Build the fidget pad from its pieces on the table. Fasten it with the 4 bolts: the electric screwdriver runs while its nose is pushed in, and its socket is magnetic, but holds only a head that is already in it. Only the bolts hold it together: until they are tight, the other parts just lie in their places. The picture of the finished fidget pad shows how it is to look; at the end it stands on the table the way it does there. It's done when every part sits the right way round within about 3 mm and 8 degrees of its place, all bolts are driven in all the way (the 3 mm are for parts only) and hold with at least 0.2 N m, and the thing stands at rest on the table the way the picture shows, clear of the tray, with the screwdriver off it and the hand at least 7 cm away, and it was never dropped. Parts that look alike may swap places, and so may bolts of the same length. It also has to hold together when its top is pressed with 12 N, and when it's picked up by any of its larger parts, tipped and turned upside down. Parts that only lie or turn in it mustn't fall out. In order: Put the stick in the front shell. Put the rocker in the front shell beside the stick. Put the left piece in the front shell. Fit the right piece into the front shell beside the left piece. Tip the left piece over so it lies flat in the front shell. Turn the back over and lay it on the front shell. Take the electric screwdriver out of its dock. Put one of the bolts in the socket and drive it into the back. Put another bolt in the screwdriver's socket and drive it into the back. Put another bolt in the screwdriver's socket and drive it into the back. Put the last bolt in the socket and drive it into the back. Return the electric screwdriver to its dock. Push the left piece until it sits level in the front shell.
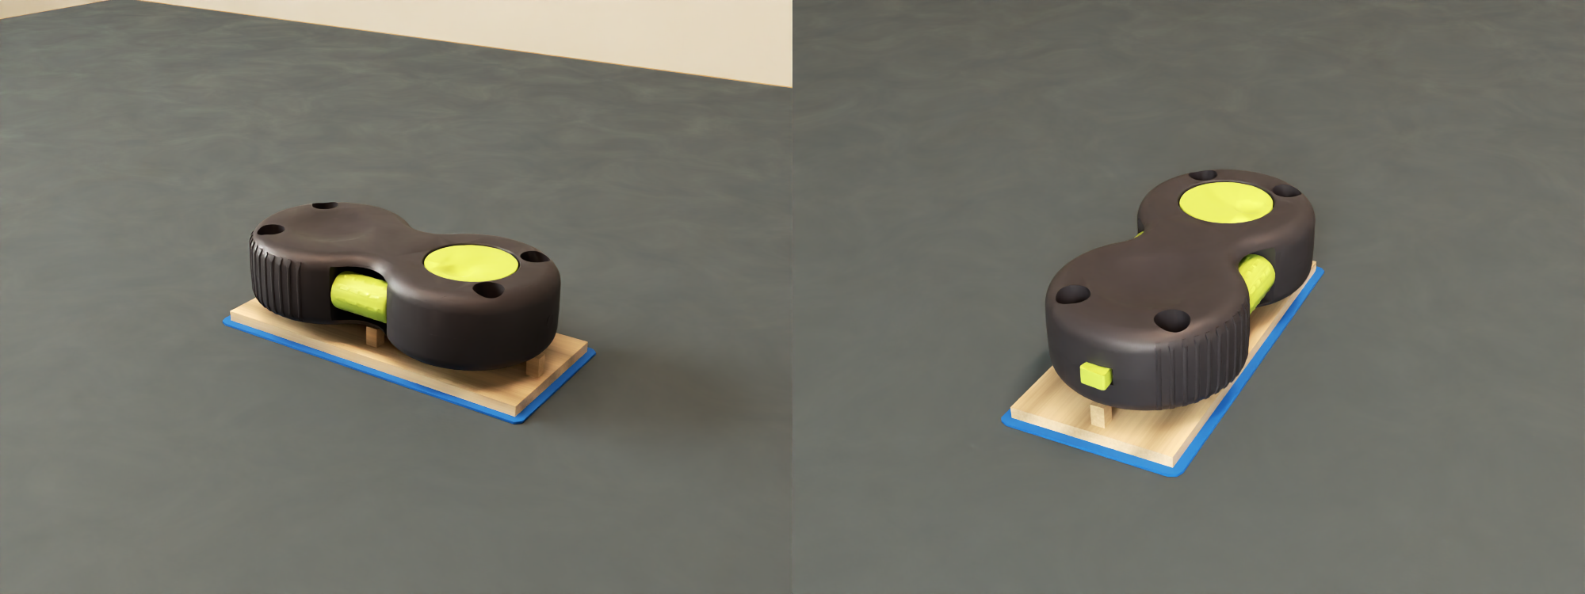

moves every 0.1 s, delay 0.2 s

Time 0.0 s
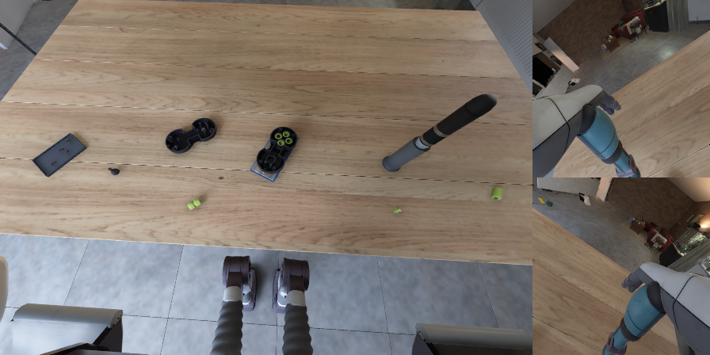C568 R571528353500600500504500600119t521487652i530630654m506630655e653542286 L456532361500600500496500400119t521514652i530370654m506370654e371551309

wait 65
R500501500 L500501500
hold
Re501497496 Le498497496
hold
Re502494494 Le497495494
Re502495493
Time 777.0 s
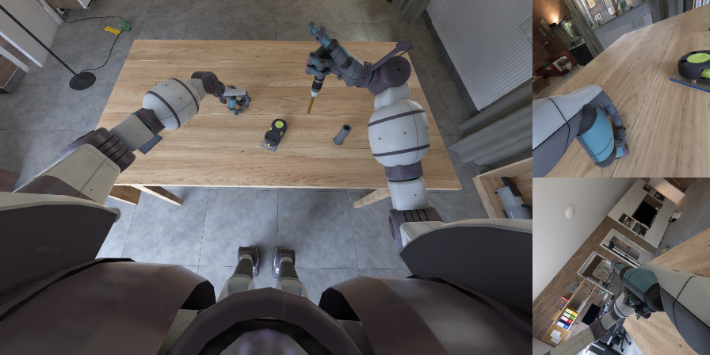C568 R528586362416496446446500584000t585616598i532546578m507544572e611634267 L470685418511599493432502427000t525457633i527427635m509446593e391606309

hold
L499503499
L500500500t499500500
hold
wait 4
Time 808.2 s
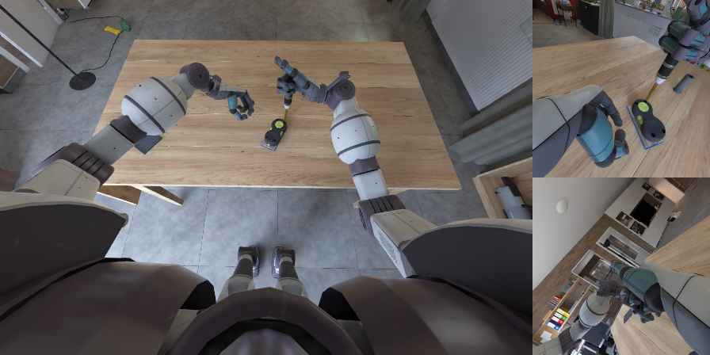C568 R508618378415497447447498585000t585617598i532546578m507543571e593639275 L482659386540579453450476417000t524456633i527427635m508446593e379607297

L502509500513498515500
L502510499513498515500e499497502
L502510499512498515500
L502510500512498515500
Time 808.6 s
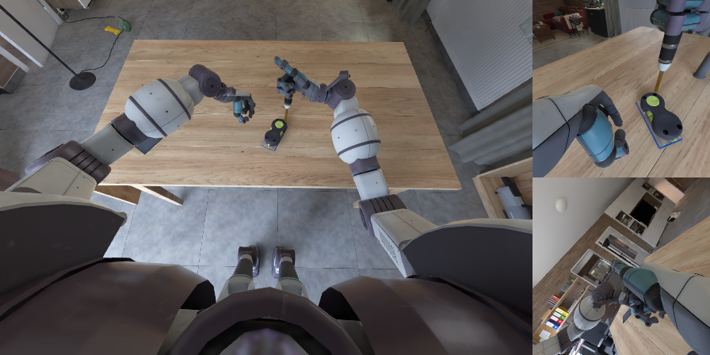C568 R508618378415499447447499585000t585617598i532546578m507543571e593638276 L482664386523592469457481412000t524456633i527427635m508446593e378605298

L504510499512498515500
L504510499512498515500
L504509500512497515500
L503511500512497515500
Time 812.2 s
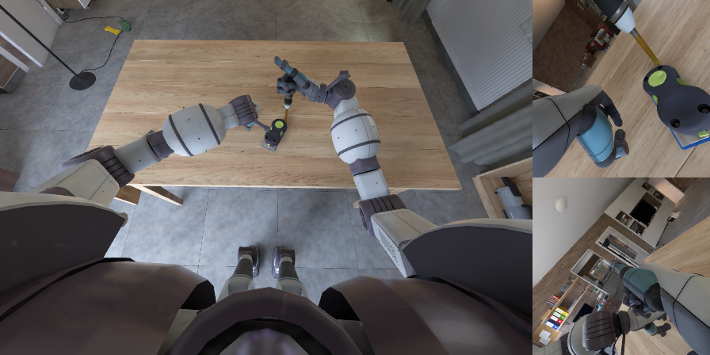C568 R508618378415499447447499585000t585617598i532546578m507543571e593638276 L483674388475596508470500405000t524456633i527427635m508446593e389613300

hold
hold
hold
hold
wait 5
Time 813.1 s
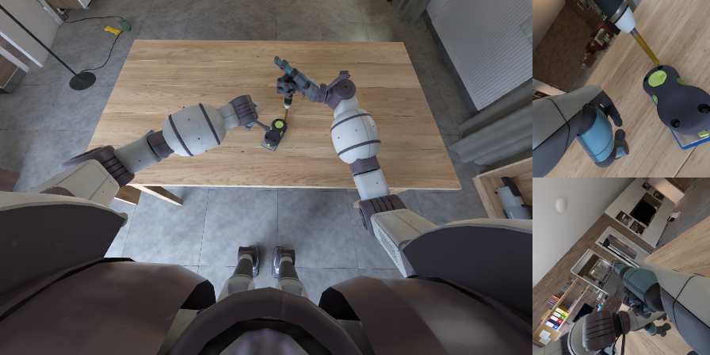C568 R508618378415499447447499585000t585617598i532546578m507543571e593638276 L483674388475596508470500405000t524456633i527427635m508446593e389613300

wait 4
R499501500
R499503500
R499504499
R500504499
R500505499
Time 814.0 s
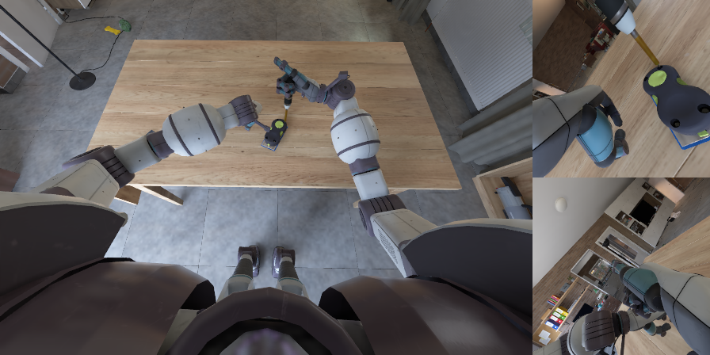C568 R508619378415499447447499585000t585617598i532546578m507543571e593639276 L483674388475596508470500405000t524456633i527427635m508446593e389613300

R500505500
R500505500
R500504500
R500503500
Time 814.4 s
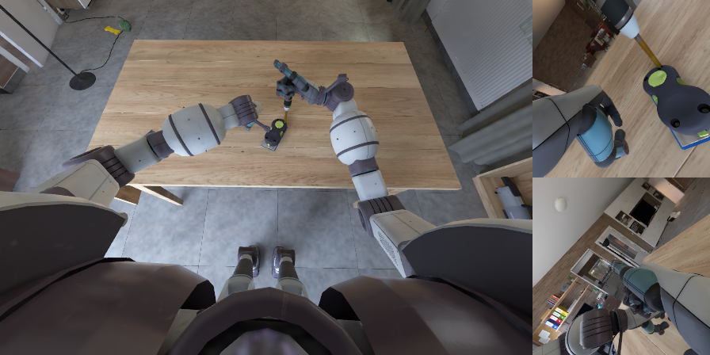C568 R508621378415499447447499585000t585617598i532546578m507543571e592639275 L483674388475596508470500405000t524456633i527427635m508446593e389613300

R500503500
hold
hold
hold
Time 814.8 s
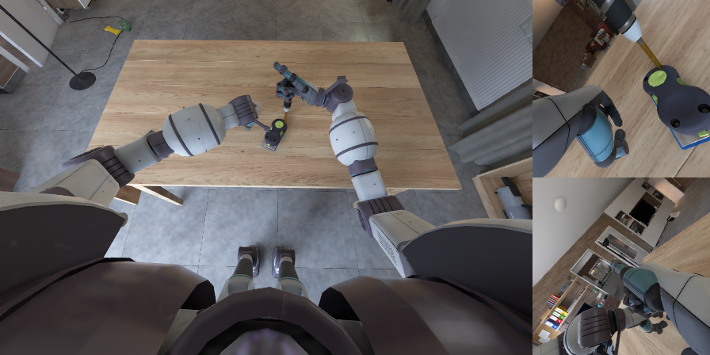C568 R508623378415499447447499585000t585617598i532546578m507543571e592639275 L483674388475596508470500405000t524456633i527427635m508446593e389613300

R500500500
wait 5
R500500500
R500502500
R500503500
R500504500
hold
R500503500
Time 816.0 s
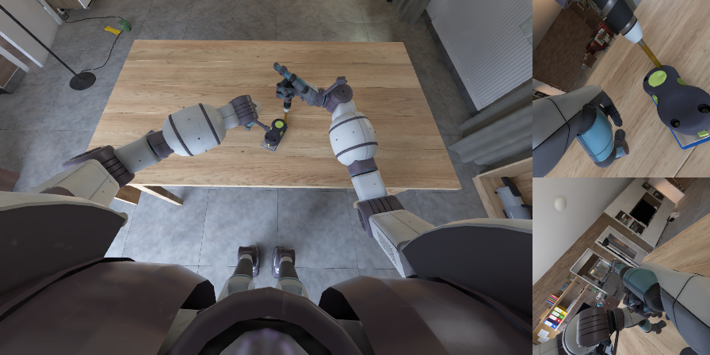C568 R508624378415500447447498585000t585617598i532546578m507543571e592639275 L483674389475596508470500405000t524456633i527427635m508446593e389613300

hold
R500503500
hold
hold
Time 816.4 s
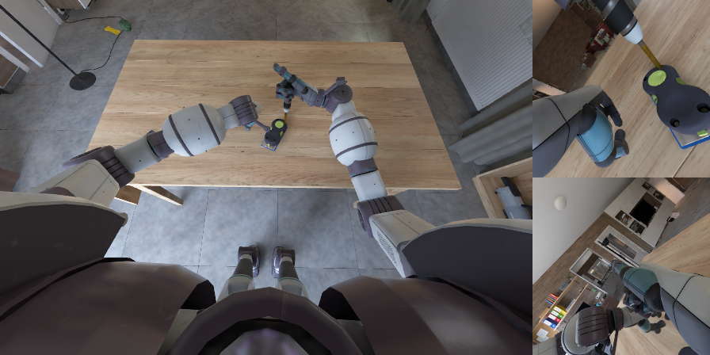C568 R508624378415500447447498585000t585617598i532546578m507543572e592639275 L483674389475596508470500405000t524456633i527427635m508446593e389613300

R501503501
hold
hold
R500503500
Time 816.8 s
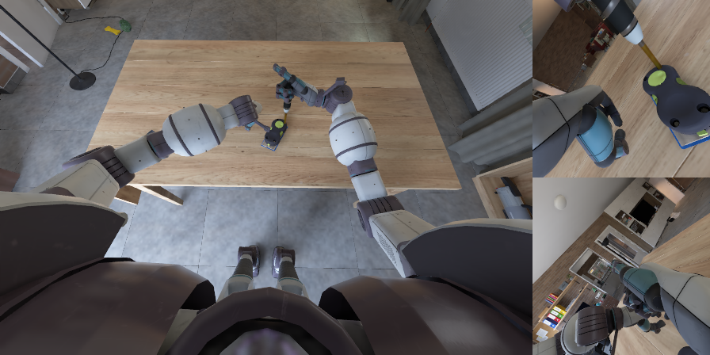C568 R508624378415500447447498585000t585617598i532546578m507543572e592639275 L483674389475596508470500405000t524456633i527427635m508446593e389613300

hold
hold
R501503501
R501504501
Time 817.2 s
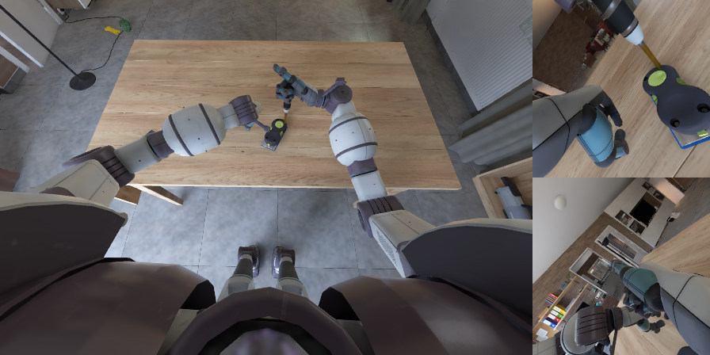C568 R508625378415500447447498585000t585617598i532546578m507543572e592639275 L483674389475596508470500405000t524456633i527427635m508446593e389613300

hold
hold
hold
hold
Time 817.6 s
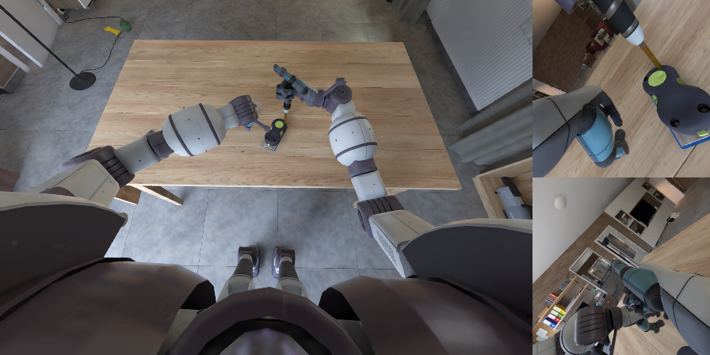C568 R508625378415500447447498585000t585617598i532546578m507543572e592639275 L483674389475596508470500405000t524456633i527427635m508446593e389613300

hold
hold
hold
hold
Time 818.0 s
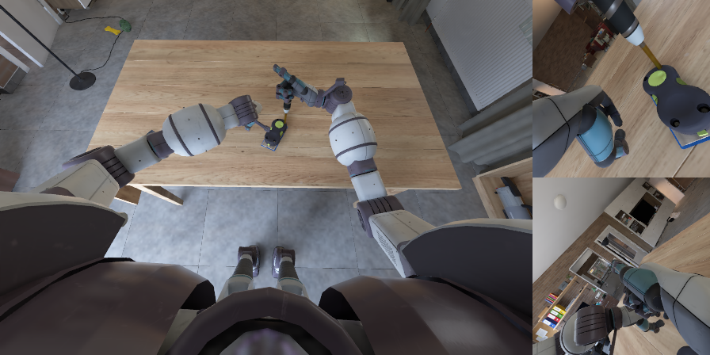C568 R508625378415500447447498585000t585617598i532546578m507543572e592639275 L483674389475596508470500405000t524456633i527427635m508446593e389613300

hold
hold
R500503500
R500504500
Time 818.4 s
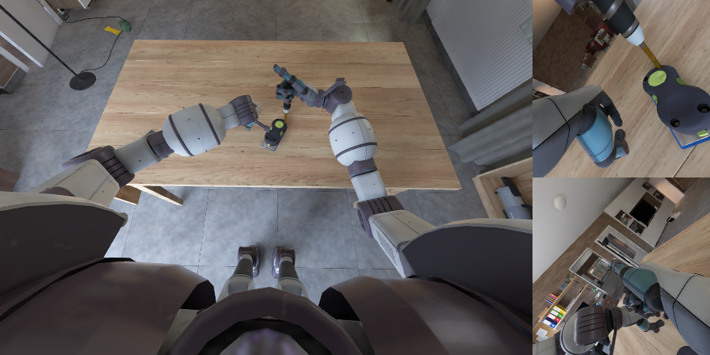C568 R508625378415500447447498585000t585617598i532546578m507543572e592639275 L483674389475596508470500405000t524456633i527427635m508446593e389613300

hold
hold
hold
R501504501
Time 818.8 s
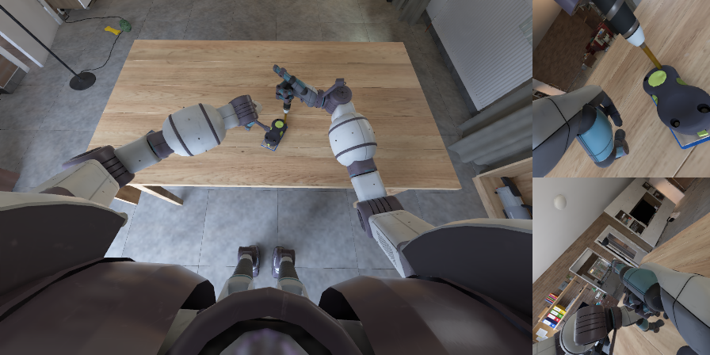C568 R508625378415500447447498585000t585617598i532546578m507543572e592639275 L483673389475596508470500405000t524456633i527427635m508446593e389613300

hold
hold
hold
hold
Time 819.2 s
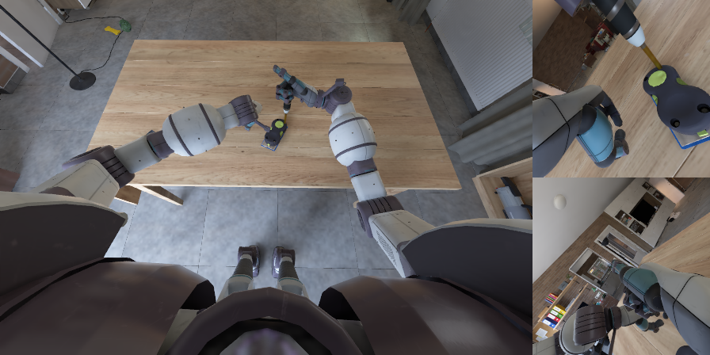C568 R508626378415500447447498585000t585617598i532546578m507543572e592639275 L483673389475596508470500405000t524456633i527427635m508446593e389613300

R500504500
R500504500
hold
hold
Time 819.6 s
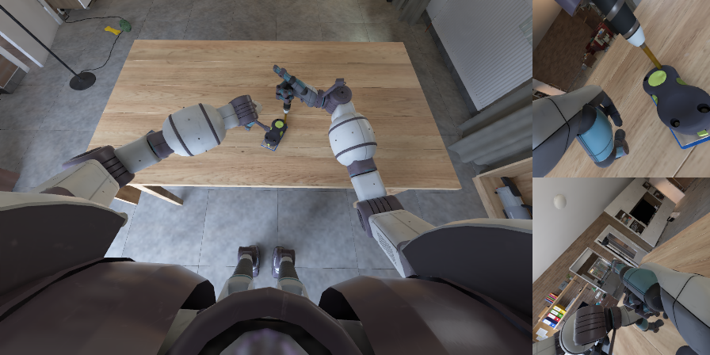C568 R508626378415501447447498585000t585617598i532545578m507543571e592639275 L483674389475596508470500405000t524456633i527427635m508446593e389613300

hold
R501504500
hold
hold
hold
R500504501
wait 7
Re465513495
hold
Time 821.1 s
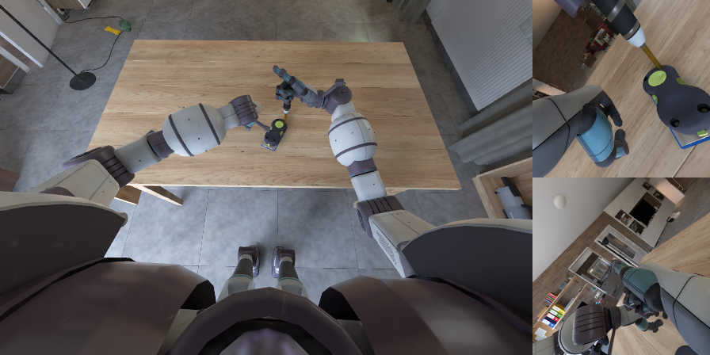C568 R508626378415501447447498585000t585617598i532545578m507543572e592639275 L483673389475596508470500405000t524456633i527427635m508446593e389613300

L500501500
hold
hold
hold
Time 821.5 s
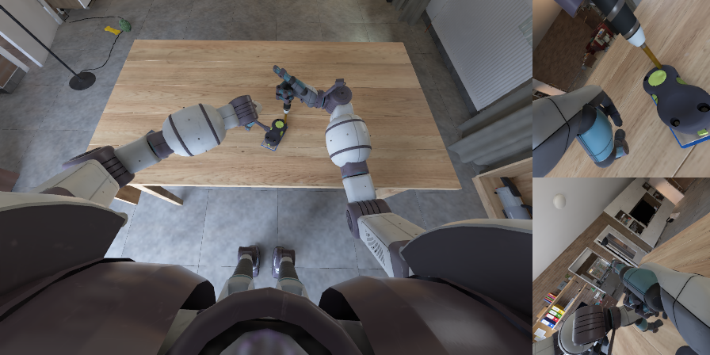C568 R508626378415501447447498585000t585617598i532545578m507543571e584642274 L483673389475597508470500405000t524456633i527427635m508446593e389613300

hold
hold
hold
hold
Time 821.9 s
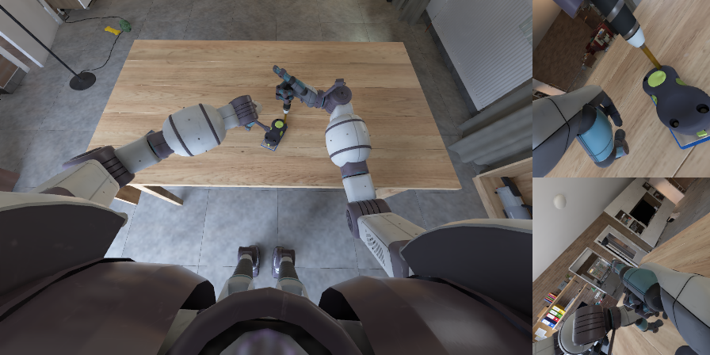C568 R508626378415501447447498585000t585617598i532545578m507543572e583642274 L483673388475596508470500405000t524456633i527427635m508446593e389613300

hold
hold
hold
hold
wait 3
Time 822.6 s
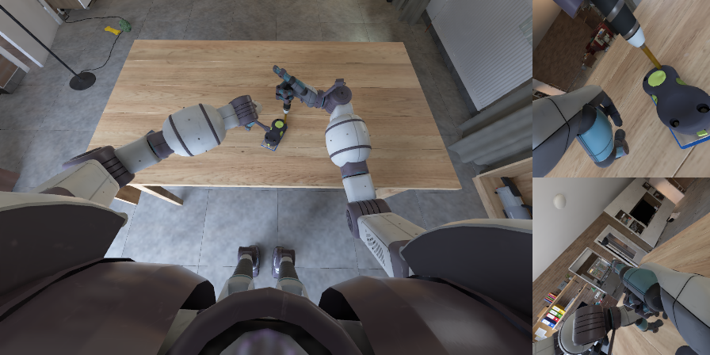C568 R508626378415501447447498585000t585617598i532545578m507543572e583642274 L483673388475596508470500405000t524456633i527427635m508446593e389613300

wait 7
R501502500
R501495500
R500489500
R500490500
hold
R500499499500500501500
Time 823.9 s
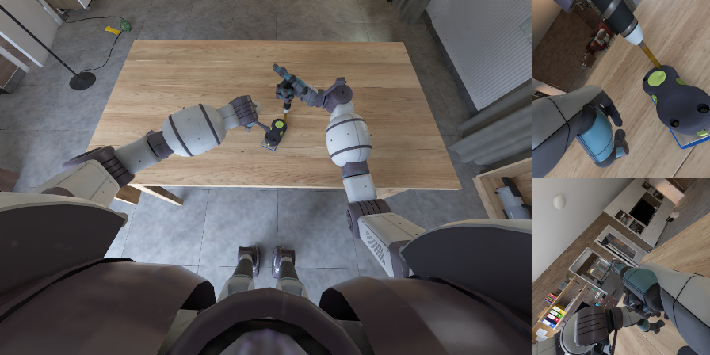C568 R508624378415500447447499585000t585617598i532545578m507543571e584642274 L483674388475596508470500405000t524456633i527427635m508446593e389613300

hold
hold
hold
hold
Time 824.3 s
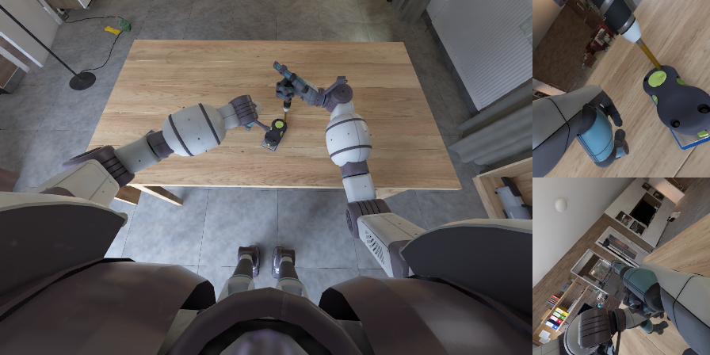C568 R508622378415498447447498585000t585617598i532545578m507543571e583642274 L483673388475596508470500405000t524456633i527427635m508446593e389613300

hold
hold
hold
R500500500
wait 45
L499499500t500502500i499498500
R500497500 L496496499499501499500t500506500i499494500
R500492500 L491491498499503498500t500502500i500498500e486489499
R501480500 L483482497498506496500t500503500i500497500
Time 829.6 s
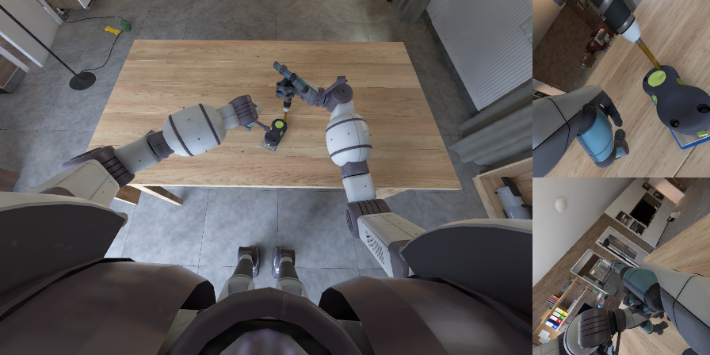C568 R508622378415499447447498585000t585617598i532545578m507543571e583642274 L483673388475596508470500405000t524457633i527427635m508446593e389613300

R503470500 L474474495497508494500
R508463499500502499500 L466466493496510493500t500505500i499495500
R514461498500504499500 L461461491496511492500t500508501i499493500
R526463496500507500500 L458458490495512491500t500510501i499490500
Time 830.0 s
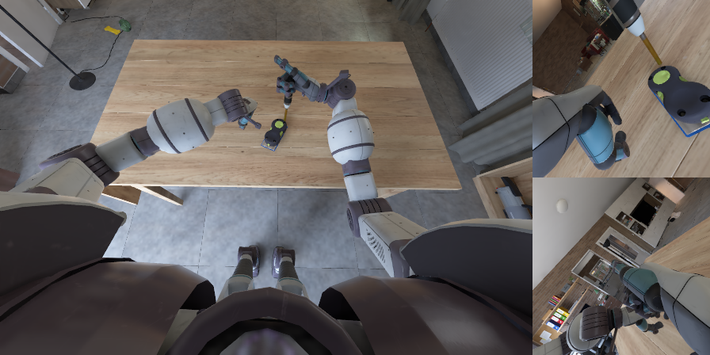C568 R508615378415498447447498585000t585617598i532545578m507543571e584641275 L477667387480598507463499407006t524461633i527423635m508446593e379606298

R536467493501510500500 L458459489495512491500t500510501i499490500e451451478
R547473491500513500500 L461463491495511492500t499509501i498491501
R551476490500513501500 L467468493496509493500t500506501
R554482493500514501500 L477478494497507494500i499497501
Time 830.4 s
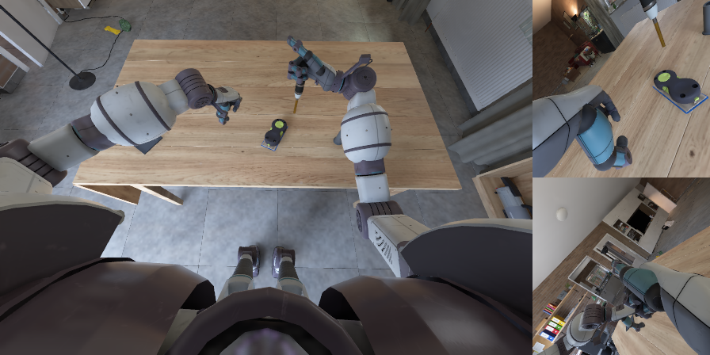C568 R518601377411499455455499589000t585617598i532545578m507543571e592641271 L461651383492600504448499415022t524471634i525412635m508446593e360589289

R553487495500514500500 L486487496498505496500t500501500
R553492495500514500500 L493495498498502498500
R553495494500514500500
R551501493500514500500
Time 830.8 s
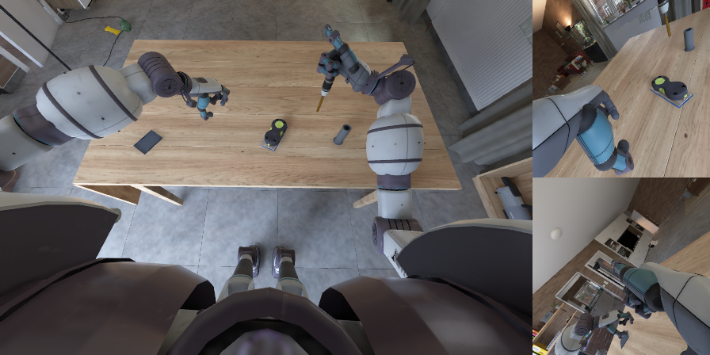C568 R539593375403498474474499597000t585617598i532545578m507543571e603641259 L452641380500600501439501421030t524477635i524407636m508446593e350578283

R548506494500514500500
R541512495500512500500
R532516496500509500500
R519518497500506500500
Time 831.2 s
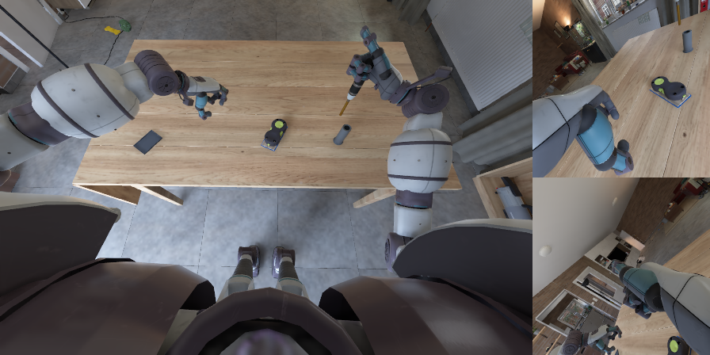C568 R560593374400498494494499600000t585617598i532545578m507543571e608641246 L451641380500600500439500421030t524477635i524406636m508446593e350577283

R509517498
R503512499
R502507500
R501503500
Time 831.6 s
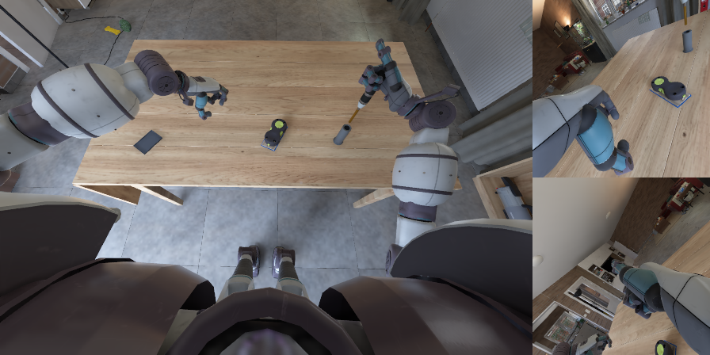C568 R570599373400497504504499600000t585617598i532545578m507543571e607643238 L451641380500600500439500421030t524477635i524406636m508446593e350577283

hold
hold
hold
hold
hold
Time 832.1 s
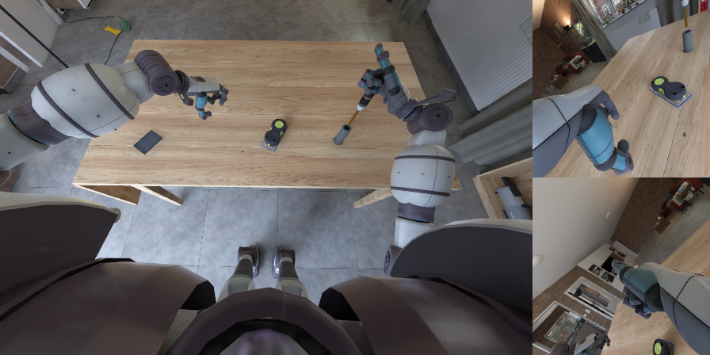C568 R570602373400497504504499600000t585617598i532545578m507543571e607643238 L451641380500600500439500421030t524477635i524406636m508446593e350577283

R500500500500501499500
hold
hold
hold
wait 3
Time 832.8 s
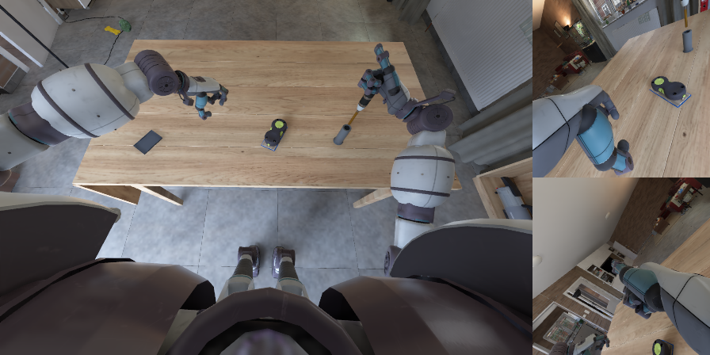C568 R570602373400497505505499600000t585617598i532545578m507543571e607643238 L451641380500600500439500421030t524477635i524406636m508446593e350577283

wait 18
R500501500
R501503499
R501505499
R502506499501500498500
R502506500
R502506500
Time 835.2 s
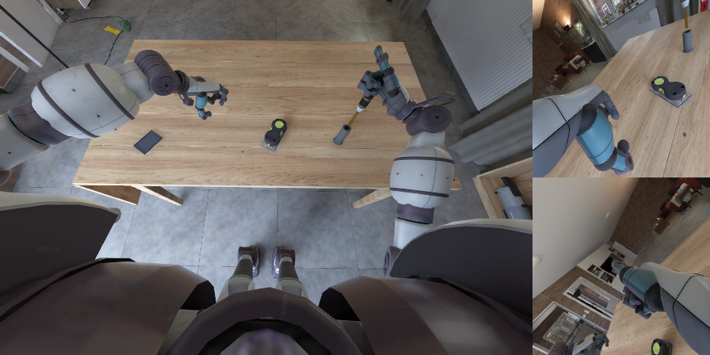C568 R571604373400498505505499600000t585617598i532545578m507543571e606643237 L451641380500600500439500421030t524477635i524406636m508446593e350577283

R500506500
R499505499
R499505499
R500505499
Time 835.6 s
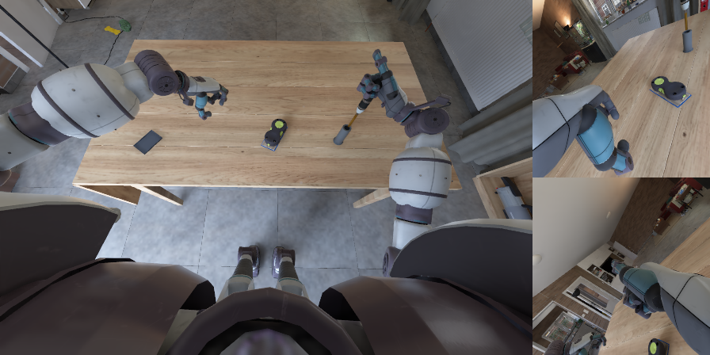C568 R571606373400498505505498600000t585617598i532545578m507543571e606644237 L451641380500600500439500421030t524477635i524406636m508446593e350577283

R500506500
R500506500
R500505499
R500504499
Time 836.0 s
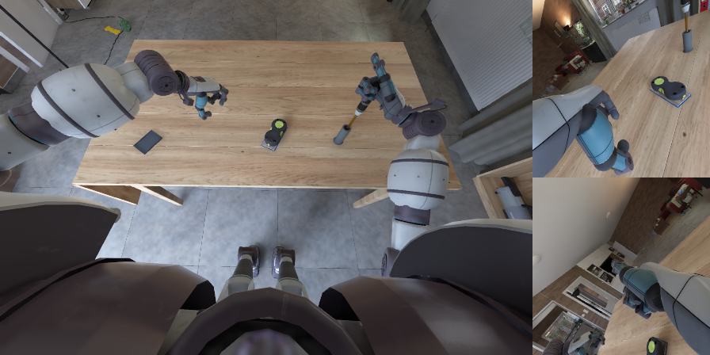C568 R571609373400498505505498600000t585617598i532545578m507543571e605644236 L451641380500600500439500421030t524477635i524406636m508446593e350577283

R500502499
hold
hold
hold
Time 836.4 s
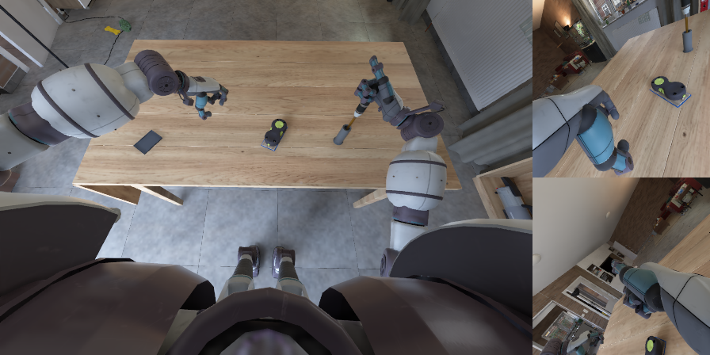C568 R571610372400498505505498600000t585617598i532545578m507543571e604644236 L451641380500600500439500421030t524477635i524406636m508446593e350577283

hold
R500500500
R501505500
R501511501
R500518501
R499523502
R499525501
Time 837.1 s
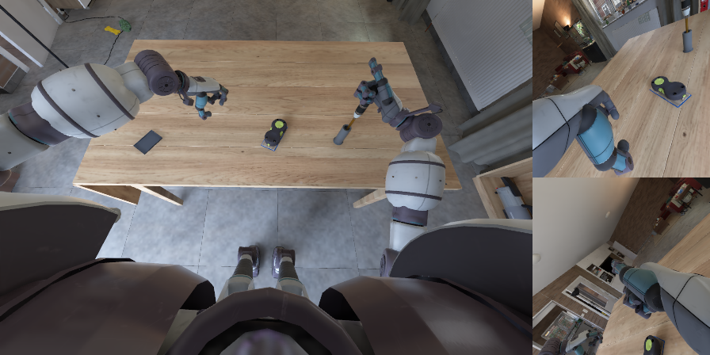C568 R571613373400498505505498600000t585617598i532545578m507543571e603645235 L451641380500600500439500421030t524477635i524406636m508446593e350577283

R499522500
R500518499
R500515499500499498500
R500512500
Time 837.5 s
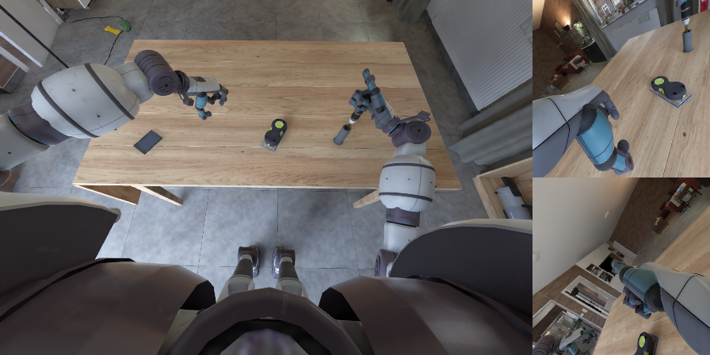C568 R571622373400498505505498600000t585617598i532545578m507543571e600646235 L451641379500600500439500421030t524477635i524406636m508446593e350577283

R500508500
R500504500
hold
hold
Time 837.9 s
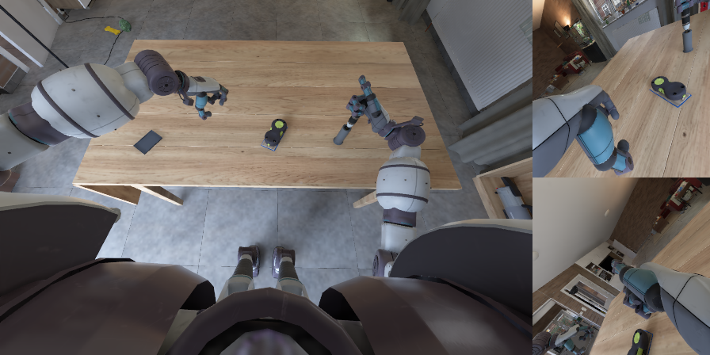C568 R571627373400498504504498600000t585617598i532545578m507543571e599646235 L451641380500600500439500421030t524477635i524406636m508446593e350577283

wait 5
R499501500
R499503500500500500500
R499504500
R500504500
